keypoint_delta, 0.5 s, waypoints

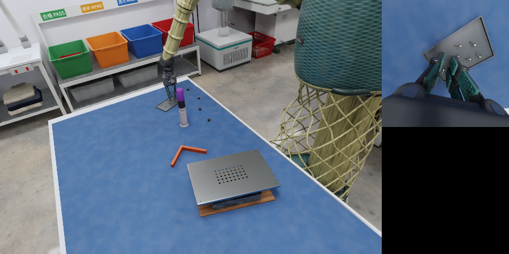R -191 795 1343, 0 100 -7, -100 0 -5, 15. Base. Camera 831, -6 61 79, 100 9 0

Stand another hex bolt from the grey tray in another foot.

R499517499496499500505500500 B500500500
